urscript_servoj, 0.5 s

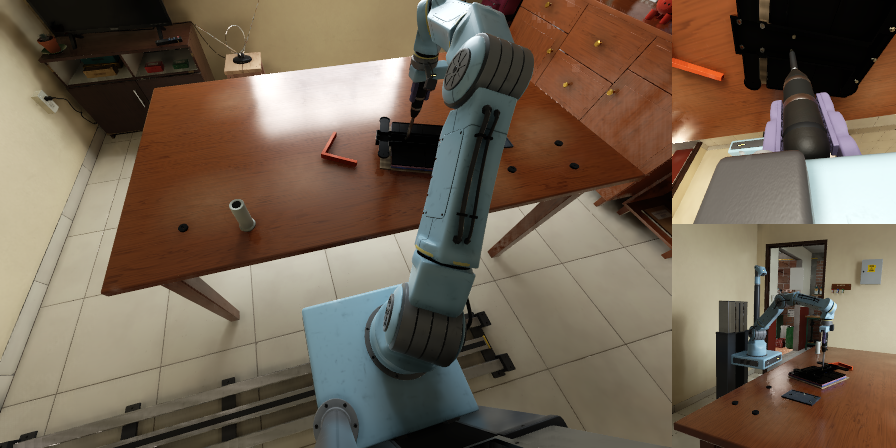R joints 31 46 21 58 -44 95 -41, 653 -233 208, -1 0 -100, 0 -100 0, 33. Torso joints 423. Base. Camera 8 168 636, 52 -13 -84, -24 -97 0
servoj([0.5360, 0.8085, 0.3638, 1.0041, -0.7654, 1.6523, -0.7227])
rq_move(140)
set_torso([0.423])
set_base([0.000, 0.000, 0.0000])

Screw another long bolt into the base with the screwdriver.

servoj([0.5358, 0.8069, 0.3636, 1.0047, -0.7663, 1.6525, -0.7226])
rq_move(255)
